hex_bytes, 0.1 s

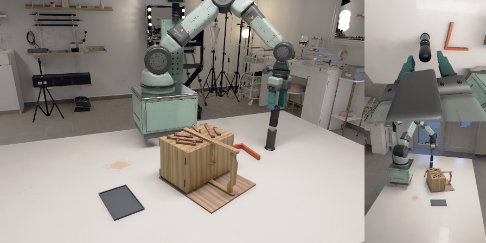R 408 342 1123, 0 100 0, -81 0 -59, 60. Camera 549, 1 35 94, 100 -2 0

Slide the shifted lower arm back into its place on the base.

7F87F87998008008005C9
